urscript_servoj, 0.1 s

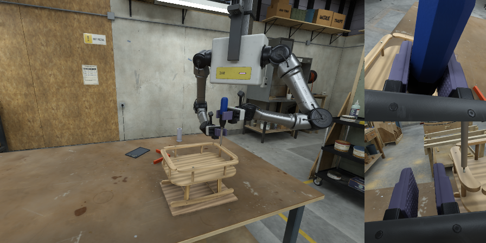R joints -23 10 -32 106 130 -26 46, 282 33 231, 59 79 16, 80 -60 0, 22. L joints 9 37 -61 129 -54 -42 -103, 388 57 350, 88 -47 -1, -47 -88 0, 32. Torso joints 540. Base. Camera 1154 319 519, -82 -51 -25, -54 84 3
servoj([-0.3997, 0.1786, -0.5656, 1.8430, 2.2655, -0.4580, 0.8042]) # right
rq_move(195) # right
servoj([0.1647, 0.6475, -1.0698, 2.2565, -0.9426, -0.7303, -1.8046]) # left
rq_move(169) # left
set_torso([0.540])
set_base([0.000, 0.000, 0.0000])

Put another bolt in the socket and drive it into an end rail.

servoj([0.1628, 0.6487, -1.0686, 2.2540, -0.9463, -0.7266, -1.8008]) # left
rq_move(201) # left
set_base([0.000, 0.000, -0.0001])
